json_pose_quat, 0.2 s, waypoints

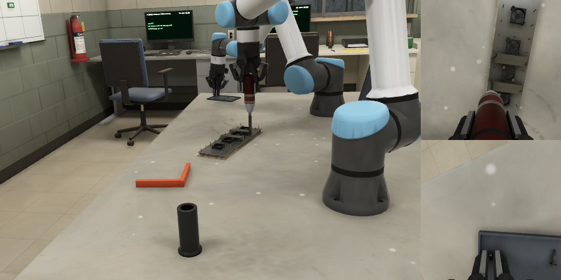R 597 -745 31, 11 -4 -99, -93 36 -12, 6. L 354 -48 192, 0 -1 -100, 98 -17 0, 36. Camera 209 1367 463, 19 -93 -31, -98 -18 -5
{"right": {"position": [0.597, -0.745, 0.031], "rotation": [0.035, -0.566, 0.823, -0.049], "gripper": 0.006}, "left": {"position": [0.354, -0.048, 0.192], "rotation": [0.001, 0.766, 0.642, -0.003], "gripper": 0.036}}

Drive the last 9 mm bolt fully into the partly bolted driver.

{"right": {"position": [0.594, -0.743, 0.032], "rotation": [0.035, -0.562, 0.825, -0.049], "gripper": 0.008}, "left": {"position": [0.353, -0.048, 0.190], "rotation": [0.001, 0.766, 0.642, -0.004], "gripper": 0.027}}
